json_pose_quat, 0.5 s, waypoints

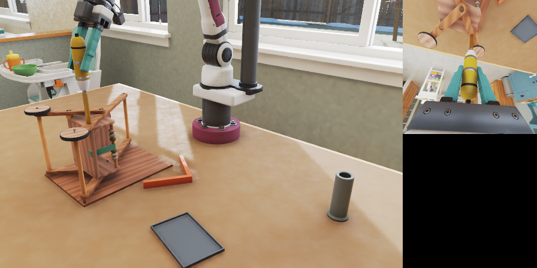R 487 8 1090, 50 10 -86, -20 98 0, 31. Camera 865 758 1261, -66 -64 -40, -69 72 0
{"arm": {"position": [0.487, 0.008, 1.090], "rotation": [0.264, -0.096, 0.959, 0.026], "gripper": 0.031}}

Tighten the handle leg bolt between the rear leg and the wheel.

{"arm": {"position": [0.487, 0.008, 1.084], "rotation": [0.259, -0.090, 0.961, 0.028], "gripper": 0.001}}
